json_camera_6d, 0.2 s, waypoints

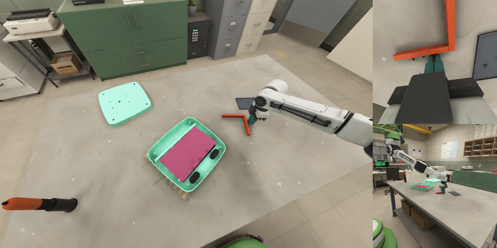R 365 -15 717, 0 56 83, 2 -83 56, 6. Base. Head -20 56. Camera 1362, 0 -56 -83
{"arm": {"position": [0.365, -0.015, 0.717], "rotation": [-1.000, -0.022, 0.009, 0.023, -0.830, 0.557], "gripper": 0.006}, "base": [0.000, 0.000, 0.000], "head": [-0.347, 0.979]}

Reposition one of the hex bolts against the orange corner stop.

{"arm": {"position": [0.365, -0.013, 0.721], "rotation": [-1.000, -0.021, 0.009, 0.023, -0.831, 0.556], "gripper": 0.000}, "base": [0.000, 0.000, 0.000], "head": [-0.346, 0.979]}
